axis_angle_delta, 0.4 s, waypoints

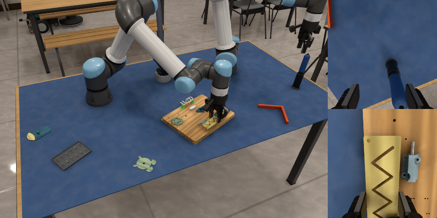R 510 58 63, 0 0 -100, -94 -33 0, 38. L 406 629 280, 1 -1 -100, -89 45 -1, 58. Camera 1337 -578 925, -71 31 -63, 40 92 1

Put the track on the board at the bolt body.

right position: 0.0 0.0 -0.9; rotation: 0.87 -0.43 -0.24 0.4; gripper: 2.8
left position: -0.1 6.9 0.8; rotation: 0.05 0.10 -0.99 3.5
